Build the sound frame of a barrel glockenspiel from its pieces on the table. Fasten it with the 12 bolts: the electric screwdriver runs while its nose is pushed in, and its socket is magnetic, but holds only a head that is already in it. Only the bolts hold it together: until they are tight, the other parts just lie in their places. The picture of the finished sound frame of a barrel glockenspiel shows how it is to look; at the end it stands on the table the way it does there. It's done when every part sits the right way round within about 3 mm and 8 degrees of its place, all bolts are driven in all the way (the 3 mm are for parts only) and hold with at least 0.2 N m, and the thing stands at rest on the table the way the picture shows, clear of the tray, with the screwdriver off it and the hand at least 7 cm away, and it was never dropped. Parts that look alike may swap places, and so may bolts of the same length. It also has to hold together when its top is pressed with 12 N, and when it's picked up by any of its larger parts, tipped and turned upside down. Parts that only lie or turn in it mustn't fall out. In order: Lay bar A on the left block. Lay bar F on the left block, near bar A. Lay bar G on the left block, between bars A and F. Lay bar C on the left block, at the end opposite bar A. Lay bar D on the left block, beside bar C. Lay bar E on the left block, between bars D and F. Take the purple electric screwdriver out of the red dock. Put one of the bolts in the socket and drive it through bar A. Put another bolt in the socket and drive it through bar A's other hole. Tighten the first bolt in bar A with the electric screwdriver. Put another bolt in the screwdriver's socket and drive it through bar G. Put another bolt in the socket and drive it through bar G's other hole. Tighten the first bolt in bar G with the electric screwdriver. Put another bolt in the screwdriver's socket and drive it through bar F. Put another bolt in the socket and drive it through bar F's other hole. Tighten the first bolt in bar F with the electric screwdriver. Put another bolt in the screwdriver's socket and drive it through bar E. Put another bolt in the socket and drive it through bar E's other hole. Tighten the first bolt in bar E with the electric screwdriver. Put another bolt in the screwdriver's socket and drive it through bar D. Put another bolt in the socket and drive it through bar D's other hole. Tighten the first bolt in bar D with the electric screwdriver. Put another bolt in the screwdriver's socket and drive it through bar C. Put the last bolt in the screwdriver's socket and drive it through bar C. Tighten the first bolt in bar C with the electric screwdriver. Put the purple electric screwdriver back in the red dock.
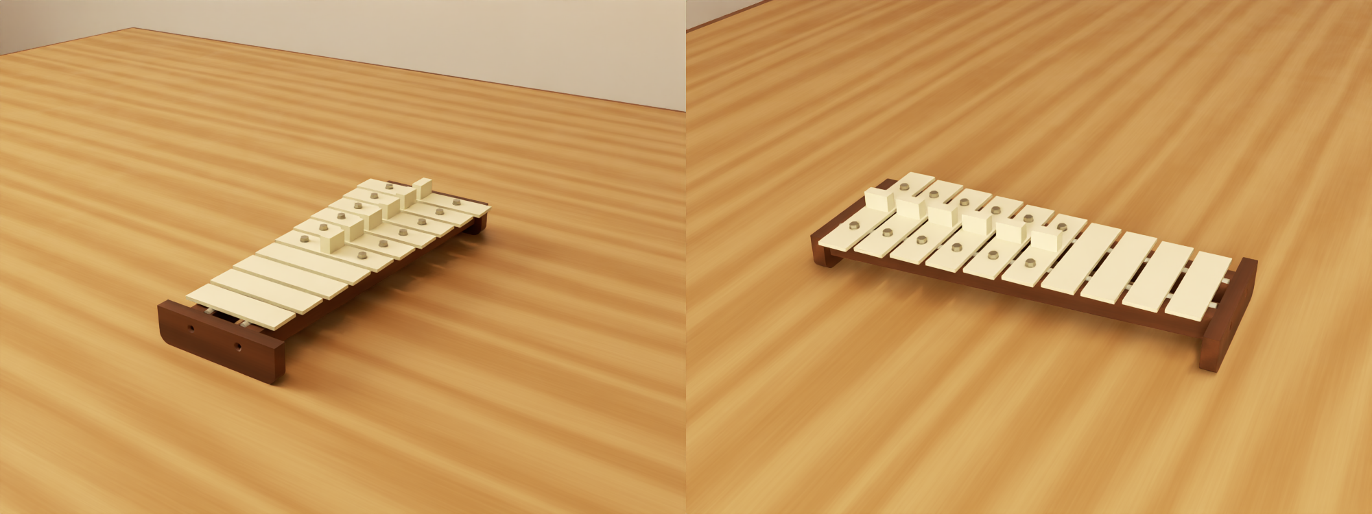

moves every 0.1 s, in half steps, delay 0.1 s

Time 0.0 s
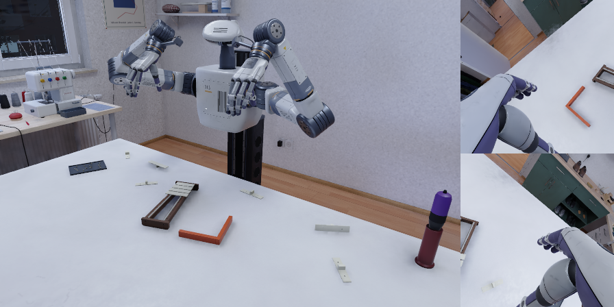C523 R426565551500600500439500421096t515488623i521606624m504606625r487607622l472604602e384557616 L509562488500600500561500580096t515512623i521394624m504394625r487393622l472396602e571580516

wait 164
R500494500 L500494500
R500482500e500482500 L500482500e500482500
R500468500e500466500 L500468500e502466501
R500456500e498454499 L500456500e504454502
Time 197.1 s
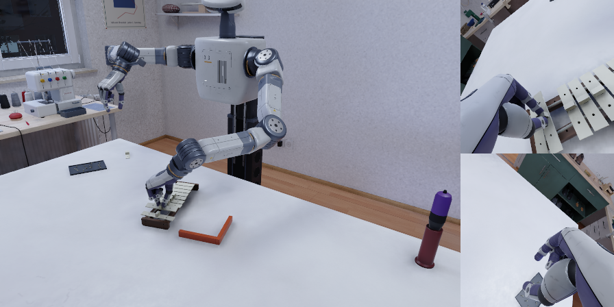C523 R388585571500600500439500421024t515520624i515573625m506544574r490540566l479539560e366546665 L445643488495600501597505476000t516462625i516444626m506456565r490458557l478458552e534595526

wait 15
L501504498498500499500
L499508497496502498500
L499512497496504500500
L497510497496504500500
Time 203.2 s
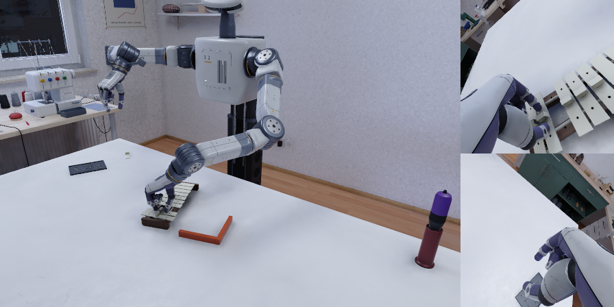C523 R388585571500600500439500421024t515520624i515573625m506544574r490540566l479539560e366546665 L444647487496600497596503472012t515474624i515435625m507458570r490459563l478460557e533596527

Lm500500502r500500502
Lt500499501l500500501
Lt500498501m500499502r500500501
Lt500497501
hold
Lt500497500m499499501
Lt500496500
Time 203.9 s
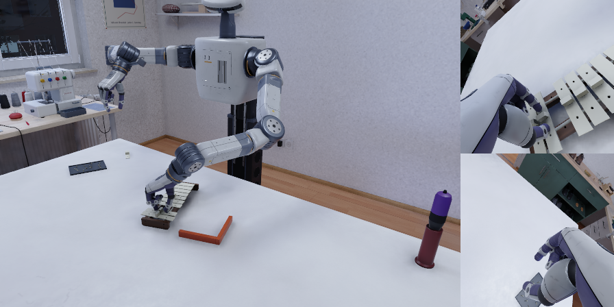C523 R388585571500600500439500421024t515520624i515573625m506544574r490540566l479539560e366546665 L444647487496600497596503472010t515472625i516436625m506457574r491460566l479461559e533596527

hold
Lt500496500
Lt500497499
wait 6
Lt501500500
Lt501501500
hold
hold
hold
hold
Lt501501501
hold
hold
Lt501502501
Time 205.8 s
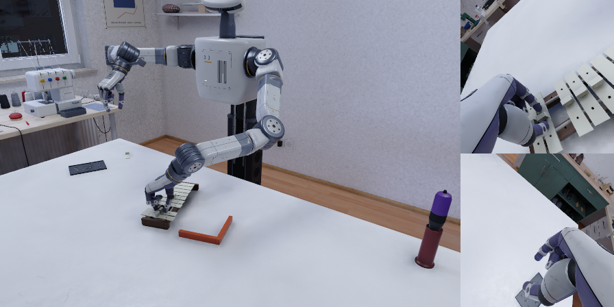C523 R388585571500600500439500421024t515520624i515573625m506544574r490540566l479539560e366546665 L444647487496600497596503472008t515470624i516436625m506457574r491460566l479461559e533596527

hold
hold
hold
Lt501502500
Lt500503500
hold
hold
hold
hold
hold
hold
hold
Lt501502500
hold
hold
hold
Lt500502500
hold
hold
hold
Lt500501501
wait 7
Lt500501500
hold
hold
hold
hold
Lt500500501
hold
hold
hold
hold
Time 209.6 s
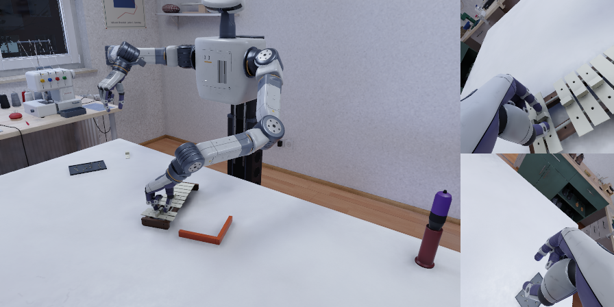C523 R388585571500600500439500421024t515520624i515573625m506544574r490540566l479539560e366546665 L444647487496600497596503472009t515470625i516436625m506457574r491460566l479461559e533596527

Lt499501499
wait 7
Lt499500500
hold
hold
Lt500499500
hold
Lt500499501
hold
hold
hold
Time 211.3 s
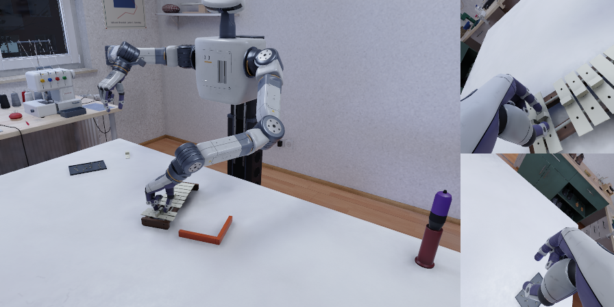C523 R388585571500600500439500421024t515520624i515573625m506544574r490540566l479539560e366546665 L444647487496600497596503472009t515470625i516436625m506457574r491460566l479461559e533596527

hold
hold
Lt500500499
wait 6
L498492504
L498476510
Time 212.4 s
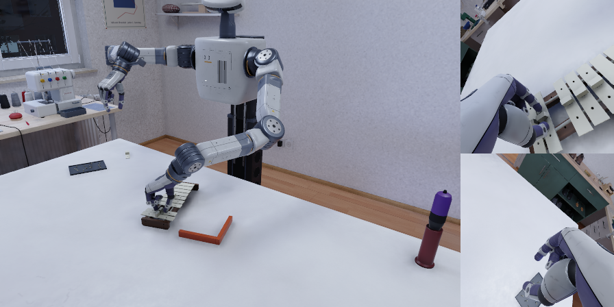C523 R388585571500600500439500421024t515520624i515573625m506544574r490540566l479539560e366546665 L444647487496600497596503472009t515470624i516436625m506457574r491460566l479461559e533596527

L498460523500508500500
L495450546500518500500
L494448569501524498500
L489456589501526498500
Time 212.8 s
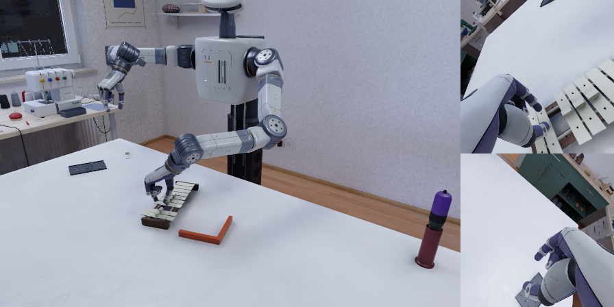C523 R388585571500600500439500421024t515520624i515573625m506544574r490540566l479539560e366546665 L443638494496600497593503464009t515470624i516436625m506457574r491460566l479461559e536595526

L486466601503528499500
L484474602503528497500e496502500
L482480601501526498500
L484484602501526498500
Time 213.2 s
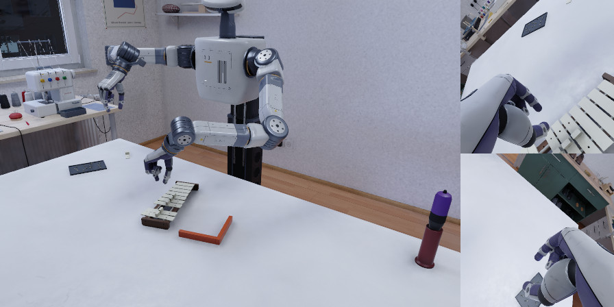C523 R388585571500600500439500421024t515520624i515573625m506544574r490540566l479539560e366547665 L440631516497600498584502446009t515470624i516436625m506457574r491460566l479461559e536596527

L483488604503526499500
L482488606503524499500
L482490606501524498500
L484494606501524498500
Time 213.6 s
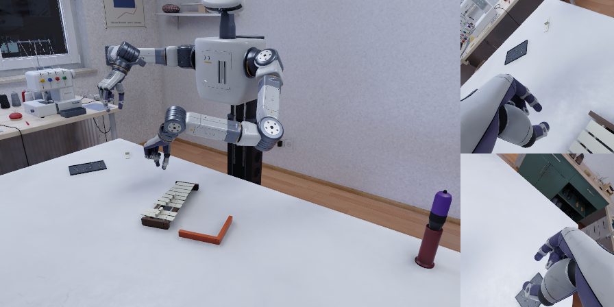C523 R388585571500600500439500421024t515520624i515573625m506544574r490540566l479539560e366547665 L436628538497600499572501431009t515470624i516436625m506457574r491460566l479461559e530599529

L483496604501526498500
L483498604501526498500
L481498603501526498500
L481498608501528498500
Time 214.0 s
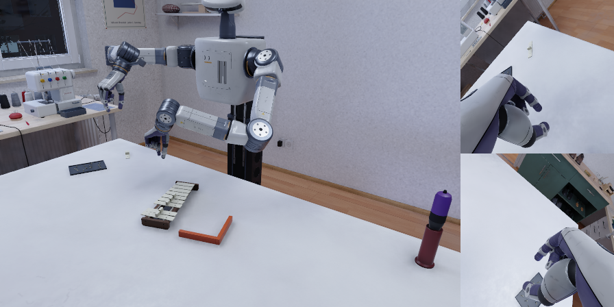C523 R388585571500600500439500421024t515520624i515573625m506544574r490540566l479539560e366547665 L433628561499600499558500419009t515470624i516436625m506457574r491460566l479461559e521601534

L483498599501528498500
L486500586501526498500
L490502568501522498500
L493500547500518500500
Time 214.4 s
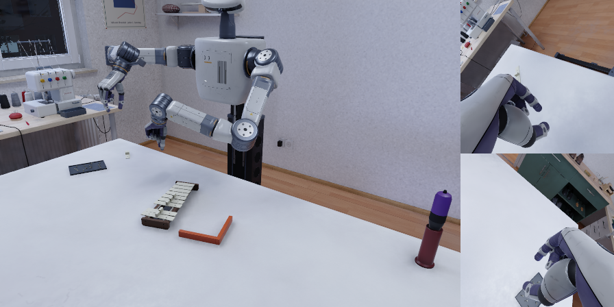C523 R388585571500600500439500421024t515520624i515573625m506544574r490540566l479539560e366547665 L429627581500600500540500409009t515470624i516436625m506457574r491460566l479461559e510602539

L495500531502514501500
L496502518502510501500
L499502508500506500500
L500500504
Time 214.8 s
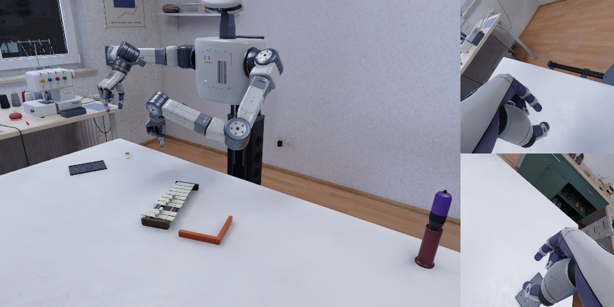C523 R388585571500600500439500421024t515520624i515573625m506544574r490540566l479539560e366547665 L428628587500600500532500405009t515470624i516436625m506457574r491460566l479461559e507602541

L499500502
L499500502
hold
hold
hold
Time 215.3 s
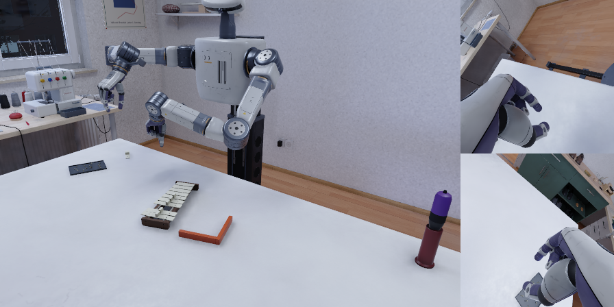C523 R388585571500600500439500421024t515520624i515573625m506544574r490540566l479539560e366547665 L428628588500600500531500405009t515470624i516436625m506457574r491460566l479461559e507602541

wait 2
B500497500
B500488500
B500475500
B500462500
B500452500
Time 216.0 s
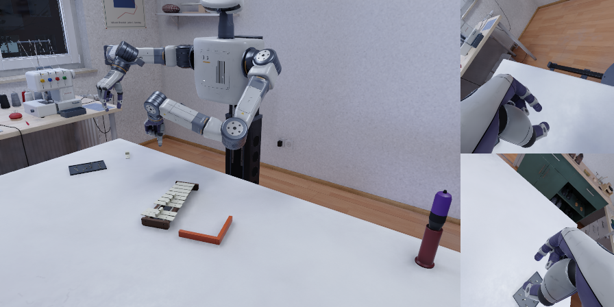C523 R384585574500600500439500421024t515520624i515573625m506544574r490540566l479539560e358547671 L423628591499600500531500405009t515470624i516436625m506457574r491460566l479461559e499602547

B499445500
B499440500
B500437500
B500439500
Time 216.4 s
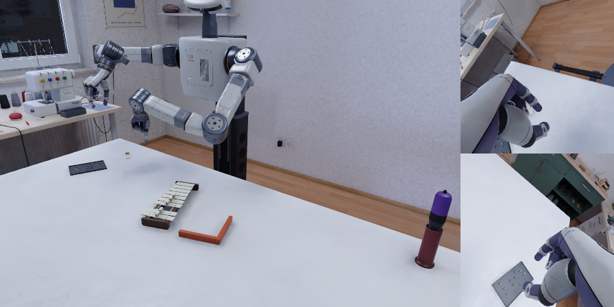C523 R363585590500600500439500421024t515520624i515573625m506544574r490540566l479539560e338547687 L403628607500600500531500405009t515470624i516436625m506457574r491460566l479461559e478602563

B500443500
B500449500
B500460500
B500471500
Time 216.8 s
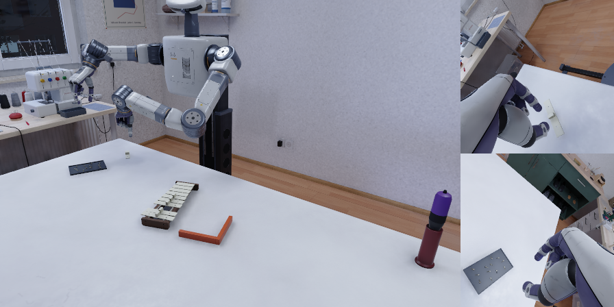C523 R343585605501600500439500421024t515520624i515573625m506544574r490540566l479539560e320547701 L383628622500600500531500405009t515470624i516436625m506457574r491460566l479461559e460602576

B500483500
hold
hold
hold
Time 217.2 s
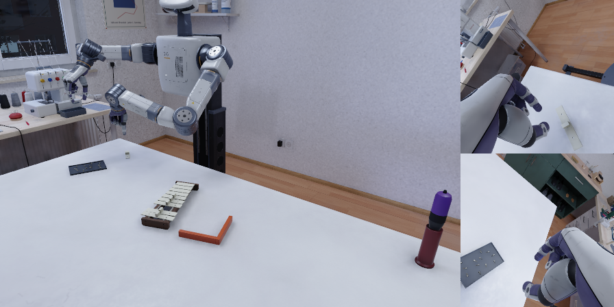C523 R338585609501600500439500421024t515520624i515573625m506544574r490540566l479539560e317547703 L378628626500600500531500405009t515470624i516436625m506457574r491460566l479461559e457602579

hold
hold
hold
hold
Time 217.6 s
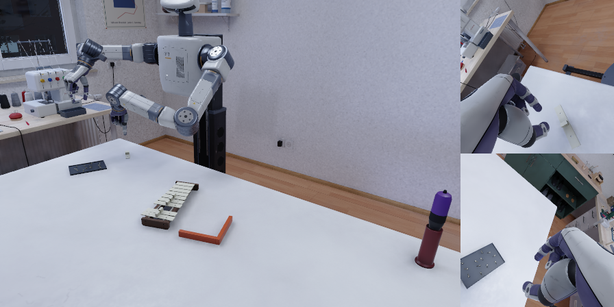C523 R339585608500600500439500421024t515520624i515573625m506544574r490540566l479539560e317547703 L379628626500600500531500405009t515470624i516436625m506457574r491460566l479461559e457602579

hold
hold
hold
hold
